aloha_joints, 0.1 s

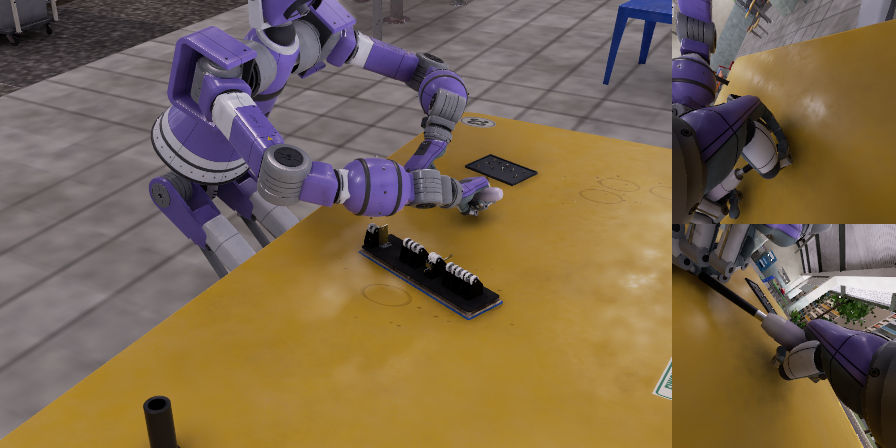R joints 104 30 -87 79 -54 24 100, 618 45 4, 38 38 -84, 1 91 41, 0, tips 35 64 102, 20 38 67, 6 37 67, -9 35 60. L joints 88 47 -64 112 88 -62 -62, 461 58 -3, 28 -11 -95, 34 94 0, 0, tips 19 -41 105, 19 -53 107, 7 -45 63, -10 -43 56. Torso joints 291. Base. Camera 1275 -1522 905, -49 73 -48, 84 54 -3
[1.537, 0.820, -1.125, 1.958, 1.538, -1.074, -1.081, 0.00, 0.019, -0.041, 0.105, 0.019, -0.053, 0.107, 0.007, -0.045, 0.063, -0.010, -0.043, 0.056, 1.811, 0.525, -1.526, 1.372, -0.948, 0.414, 1.737, 0.00, 0.035, 0.064, 0.102, 0.020, 0.038, 0.067, 0.006, 0.037, 0.067, -0.009, 0.035, 0.060, 0.291, 0.000, 0.000, 0.000]

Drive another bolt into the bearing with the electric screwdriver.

[1.537, 0.818, -1.127, 1.955, 1.535, -1.073, -1.083, 0.00, 0.019, -0.045, 0.103, 0.019, -0.051, 0.106, 0.007, -0.045, 0.063, -0.010, -0.043, 0.056, 1.817, 0.529, -1.547, 1.398, -0.963, 0.388, 1.753, 0.00, 0.034, 0.065, 0.101, 0.021, 0.046, 0.057, 0.005, 0.047, 0.059, -0.011, 0.044, 0.053, 0.291, 0.000, 0.000, 0.000]
